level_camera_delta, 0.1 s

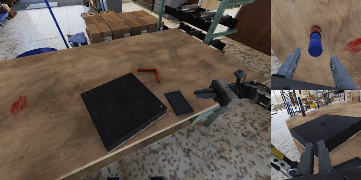R 265 369 306, -99 10 -1, -1 0 100, 10. L -690 243 130, 0 100 0, 17 0 99, 56. Base. Head -1 48. Camera 1269, 0 75 67, 100 0 0

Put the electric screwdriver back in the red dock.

done
